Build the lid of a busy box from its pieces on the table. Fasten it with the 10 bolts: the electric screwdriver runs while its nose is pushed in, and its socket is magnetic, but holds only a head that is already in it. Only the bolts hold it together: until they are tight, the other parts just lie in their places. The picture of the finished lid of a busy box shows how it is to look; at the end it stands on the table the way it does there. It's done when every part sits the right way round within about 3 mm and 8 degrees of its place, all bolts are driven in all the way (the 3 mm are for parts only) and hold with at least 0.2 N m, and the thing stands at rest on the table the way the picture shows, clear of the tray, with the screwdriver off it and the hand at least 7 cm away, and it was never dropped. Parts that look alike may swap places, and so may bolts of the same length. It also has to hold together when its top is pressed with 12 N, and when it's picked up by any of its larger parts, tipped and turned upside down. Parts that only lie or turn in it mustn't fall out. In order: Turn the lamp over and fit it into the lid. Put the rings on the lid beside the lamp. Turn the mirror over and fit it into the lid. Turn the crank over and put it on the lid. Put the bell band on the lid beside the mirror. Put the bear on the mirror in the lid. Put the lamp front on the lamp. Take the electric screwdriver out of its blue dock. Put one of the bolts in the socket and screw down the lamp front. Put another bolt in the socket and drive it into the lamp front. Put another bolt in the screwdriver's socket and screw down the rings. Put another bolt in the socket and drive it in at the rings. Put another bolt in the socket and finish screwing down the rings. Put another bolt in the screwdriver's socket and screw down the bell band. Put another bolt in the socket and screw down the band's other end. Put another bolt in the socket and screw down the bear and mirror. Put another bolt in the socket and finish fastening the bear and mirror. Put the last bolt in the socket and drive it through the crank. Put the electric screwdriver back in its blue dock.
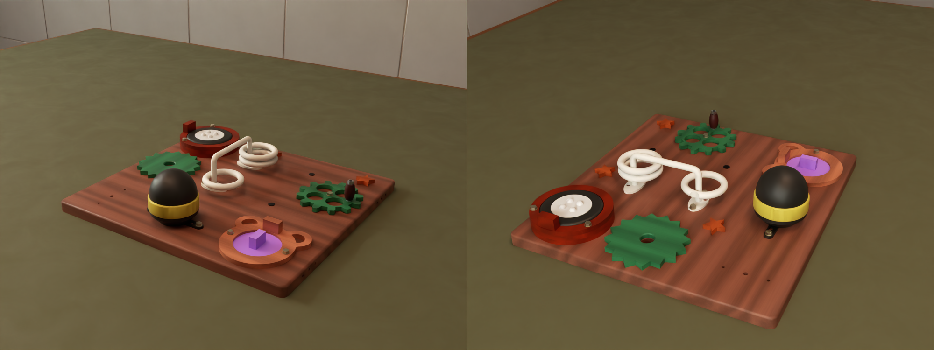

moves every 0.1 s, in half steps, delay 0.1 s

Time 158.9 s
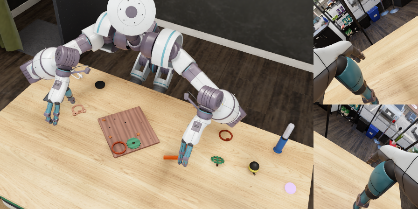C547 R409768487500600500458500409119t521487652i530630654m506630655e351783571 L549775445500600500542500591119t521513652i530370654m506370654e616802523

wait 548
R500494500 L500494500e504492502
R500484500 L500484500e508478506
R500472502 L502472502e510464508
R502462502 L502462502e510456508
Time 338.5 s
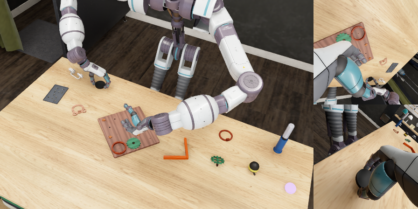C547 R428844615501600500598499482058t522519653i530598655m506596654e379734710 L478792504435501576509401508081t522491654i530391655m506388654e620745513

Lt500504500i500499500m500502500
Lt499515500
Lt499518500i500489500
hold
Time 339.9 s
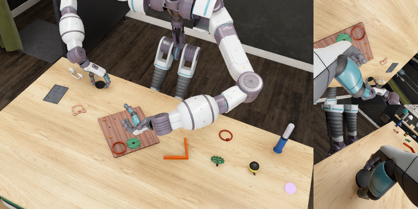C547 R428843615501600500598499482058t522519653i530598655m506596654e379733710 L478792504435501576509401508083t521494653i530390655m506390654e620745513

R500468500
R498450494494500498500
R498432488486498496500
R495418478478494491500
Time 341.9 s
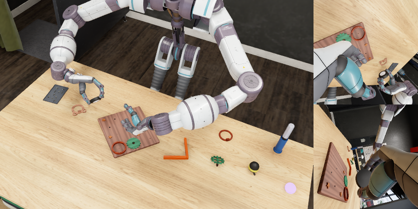C547 R436807545549549428585455527058t522519653i530598655m506596654e388775684 L478792504435501576509401508083t521494653i530390655m506390654e620745513

R572472436471492479500e578614441
R574468435471494479500
R576468433471494479500
R574466435471494481500e575578425
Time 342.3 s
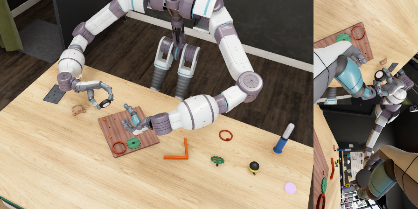C547 R449801533558528423577451540058t522519653i530598655m506596654e400791674 L478792504435501576509401508083t521494653i530390655m506390654e620745514

R568468440473494481500e599588423
R560476450477494483500e598578431
R549482458482496487500e582556441
R533484469486498492500e560536456
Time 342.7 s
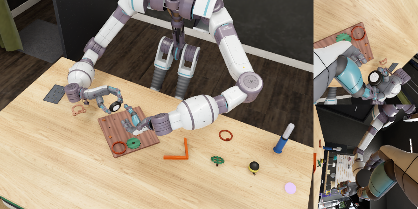C547 R464793521564505423568450554058t522519653i530598655m506596654e421810655 L478792504435501576509401508083t521494653i530390655m506390654e620745513

R521492481492498494500e547526472
R510494490496500496500
R504496496
hold
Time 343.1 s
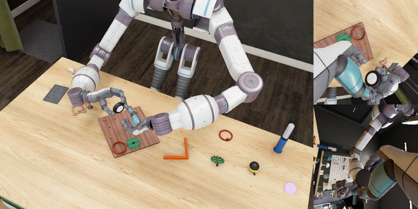C547 R467792518565500424566450556058t522519653i530598655m506596654e428813651 L478791504435501576509401508083t521494653i530390655m506390654e620745513

hold
hold
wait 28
Rt499512498
hold
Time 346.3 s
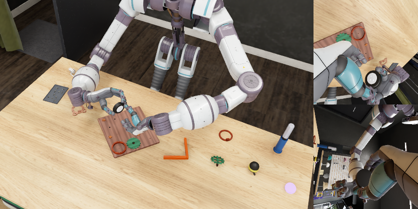C547 R467792518564500423566450556058t522519653i530598655m506596654e428813652 L478792504435501576509401508083t521494653i530390655m506390654e620745513

hold
Rt500512499
Rt501512499
hold
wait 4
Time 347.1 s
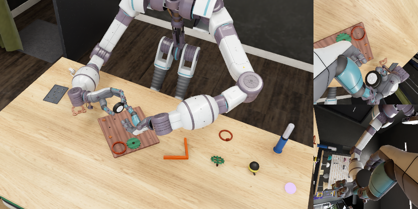C547 R467792518564500423566450556058t522519653i530598655m506596654e428813652 L478792504435501576509401508083t521494653i530390655m506390654e620745513

hold
hold
hold
hold
hold
hold
hold
hold
hold
hold
hold
hold
hold
hold
hold
Rt501512499
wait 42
Rm500495498
hold
hold
hold
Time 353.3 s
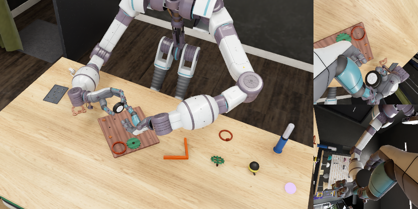C547 R467792518564500423566450556058t522519653i530598655m506596654e428813652 L478792504435501576509401508083t521494653i530390655m506390654e620745513

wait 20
Rt500512499
hold
hold
hold
hold
hold
hold
hold
hold
hold
hold
hold
Rm500496500
hold
hold
